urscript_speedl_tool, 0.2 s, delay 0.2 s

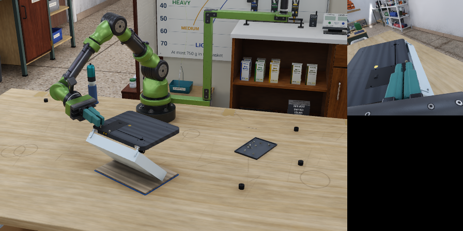R -250 647 1443, 70 23 -67, -70 1 -72, 6. Camera 840, 0 40 92, 100 1 0

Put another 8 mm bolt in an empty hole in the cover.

speedl(in_tool([0.011, 0.008, 0.000, 0.00, 0.00, 0.00]), a=5)
rq_move(255)
